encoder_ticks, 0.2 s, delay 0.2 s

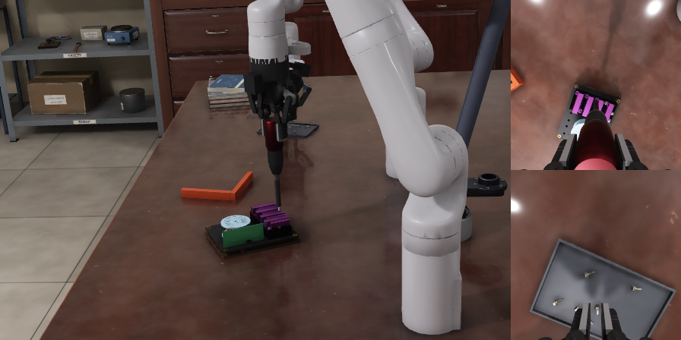R joints -43 39 8 106 -8 36 152, 355 -663 811, -1 0 -100, 100 10 -1, 11. L joints 28 26 -34 93 14 65 -110, 335 -14 990, -1 -2 -100, -71 70 -1, 38. Camera 175 1571 1524, 12 -92 -36, -99 -10 -7
1558,2488,2141,3250,1952,2463,3776,11,2362,2338,1666,3111,2212,2786,801,38

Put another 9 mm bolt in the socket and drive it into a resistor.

1551,2518,2131,3257,1950,2424,3780,11,2363,2347,1670,3124,2213,2768,801,28
